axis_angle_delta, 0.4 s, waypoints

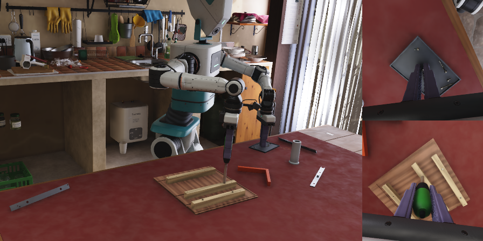R 349 -573 158, -2 -1 -100, 12 -99 1, 30. L 429 -16 19, 1 0 -100, -49 87 0, 7. Base. Camera 589 -1949 702, -29 91 -29, 95 31 5

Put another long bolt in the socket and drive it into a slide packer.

right position: 0.0 -0.1 -0.5; rotation: 0.64 -0.73 -0.23 0.2; gripper: 0.0
left position: -0.1 -0.3 -0.1; rotation: -0.56 0.71 0.43 0.7; gripper: 1.1
base: -0.1 0.0 0.0
